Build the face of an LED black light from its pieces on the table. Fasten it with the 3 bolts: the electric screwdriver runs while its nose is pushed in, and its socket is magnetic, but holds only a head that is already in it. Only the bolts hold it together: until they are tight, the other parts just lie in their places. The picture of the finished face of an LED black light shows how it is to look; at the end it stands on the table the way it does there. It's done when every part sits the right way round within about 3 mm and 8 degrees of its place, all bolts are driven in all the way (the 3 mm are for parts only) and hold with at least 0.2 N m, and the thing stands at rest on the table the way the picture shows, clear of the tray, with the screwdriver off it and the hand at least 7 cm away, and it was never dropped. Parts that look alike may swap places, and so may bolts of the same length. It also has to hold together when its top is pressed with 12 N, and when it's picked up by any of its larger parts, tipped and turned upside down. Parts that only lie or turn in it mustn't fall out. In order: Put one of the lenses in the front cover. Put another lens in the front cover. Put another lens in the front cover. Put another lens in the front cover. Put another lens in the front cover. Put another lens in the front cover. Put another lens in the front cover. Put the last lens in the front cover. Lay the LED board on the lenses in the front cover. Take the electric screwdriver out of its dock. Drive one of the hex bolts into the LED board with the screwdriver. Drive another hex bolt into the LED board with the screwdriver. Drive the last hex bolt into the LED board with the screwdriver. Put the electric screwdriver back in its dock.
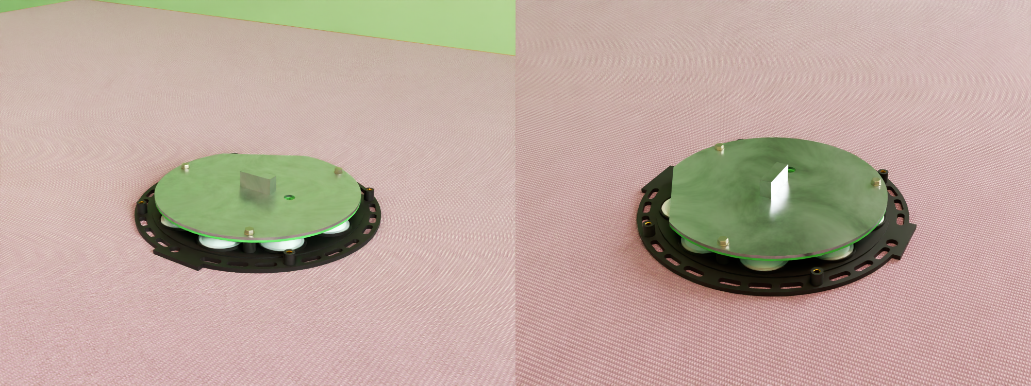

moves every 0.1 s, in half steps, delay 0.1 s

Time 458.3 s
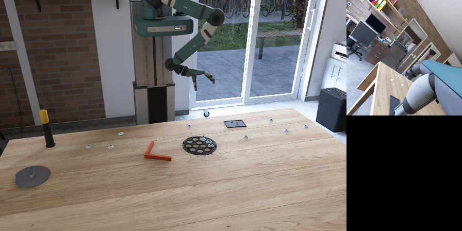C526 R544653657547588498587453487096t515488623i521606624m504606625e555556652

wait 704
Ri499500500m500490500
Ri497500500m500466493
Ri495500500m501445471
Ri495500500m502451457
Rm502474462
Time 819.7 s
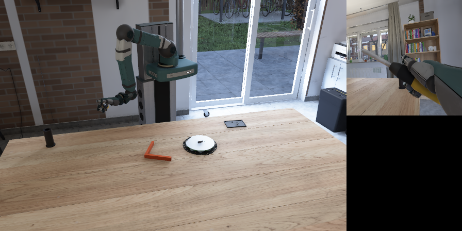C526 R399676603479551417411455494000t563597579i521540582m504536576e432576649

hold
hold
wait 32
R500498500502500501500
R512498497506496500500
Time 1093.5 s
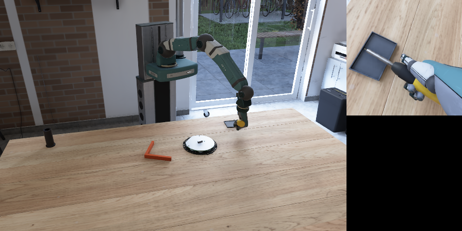C526 R578692596436575517574566490000t564596579i522532572m504529569e541585643

R491428466486494487500
R487440449479492483500
R485458437475488481500
R482468434472488479500
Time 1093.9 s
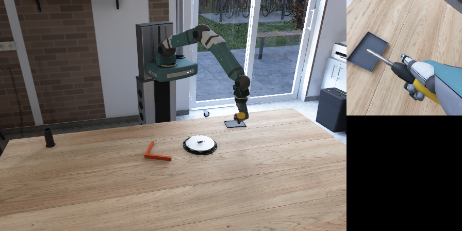C526 R576681587443582504581557487000t564596579i522532572m504529569e537575644

R478468434469488481500
R476464438468488482500
R475464442468488484500
R471466445467488486500
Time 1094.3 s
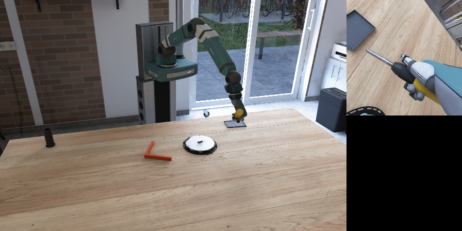C526 R571674570456587477590541483000t564596579i522532572m504529569e528564644

R467466449466490488500
R461466453465492490500
R458468456464492492500
R454472459464492493500
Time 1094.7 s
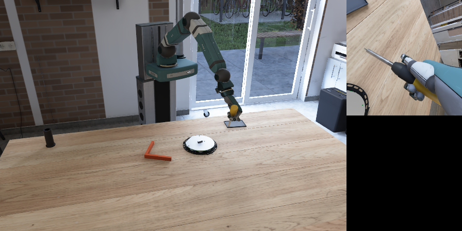C526 R563667559465581452594529480000t564596579i522532572m504529569e521558646

R453472463463492495500
R450474468462494497500
R450474470464496498500
R448478474463496500500
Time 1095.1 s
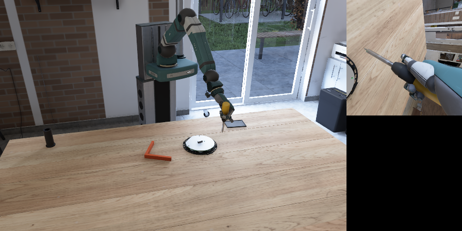C526 R554661551469567432595521477000t565596579i522532572m504529569e517555646

R447482476462498502500
R452500480469498502500
R461518486475500503500
R474526494484500502500
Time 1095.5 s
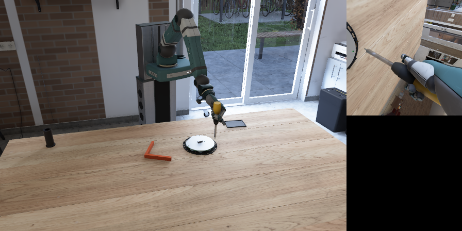C526 R543660545469546416595516474000t565596579i522532572m504529568e513556643

R487526499
R497518501
R500510500
hold
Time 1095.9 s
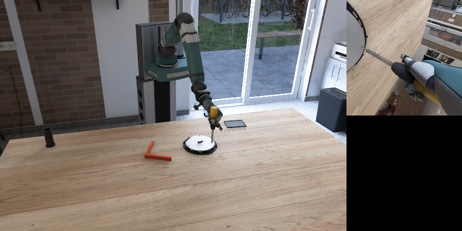C526 R542664545469543415595515473000t565596579i522532571m504529568e513559640

hold
hold
hold
hold
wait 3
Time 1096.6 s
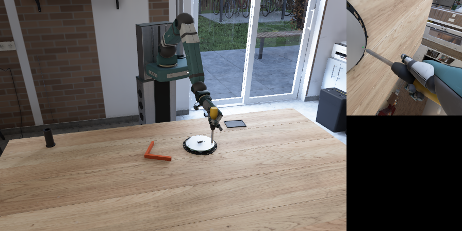C526 R541664545469543415595516473000t565596579i522532571m504529568e513560640

hold
hold
hold
hold
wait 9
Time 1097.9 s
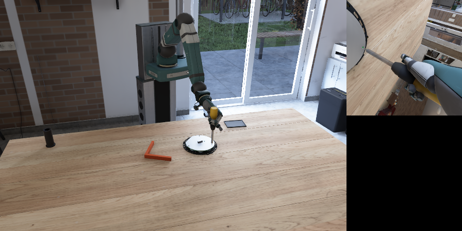C526 R541664545469543415595516473000t565596579i522532571m504529568e513560640

hold
hold
hold
hold
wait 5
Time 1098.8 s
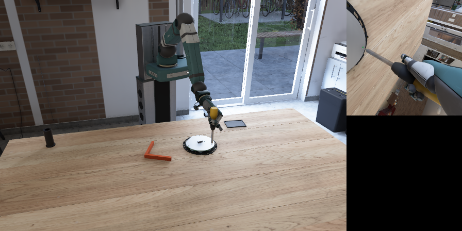C526 R541664545469543415595516473000t565596579i522532571m504529568e513560640

hold
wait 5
R502502501
R504506502
R504506500
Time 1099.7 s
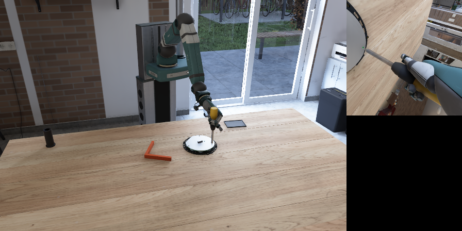C526 R542665545469543415595515473000t565596579i522532571m504529568e513560640

R503504499
hold
R501500503
hold
hold
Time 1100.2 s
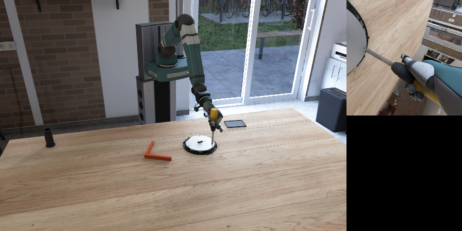C526 R542666545469543415595515473000t565596579i522532571m504529568e513561639

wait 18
R499496502
R499498502
hold
R500502500
R500504500
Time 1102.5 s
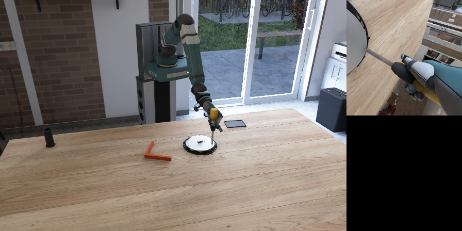C526 R542666545469543415595515473000t565596579i522532571m504529568e513561639

hold
hold
R502500501
hold
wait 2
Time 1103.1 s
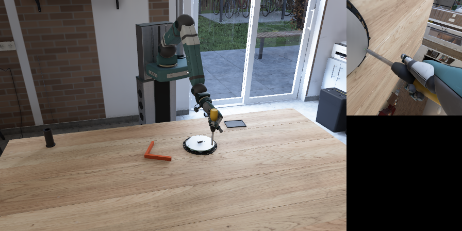C526 R542667545469543415595515473000t565596579i522532571m504529568e513561639

hold
hold
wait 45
R501500503
R502502501
